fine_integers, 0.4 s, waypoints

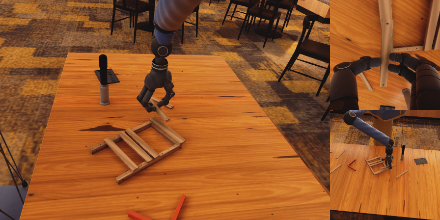R 624 -452 80, 1 1 -100, -95 30 -1, 15, tips 0 -20 158, 15 18 160, -15 18 160. Base. Camera -70 -999 708, 66 47 -58, 64 -76 10
62350,-45247,8008,-18494,25261,21,1531,0,-1968,15814,1517,1812,15985,-1517,1814,15975,0,0,0

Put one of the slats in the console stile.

56206,-52011,7130,-20475,23813,16,29,0,-1374,15485,1517,1387,15813,-1517,1416,15852,0,-2,0
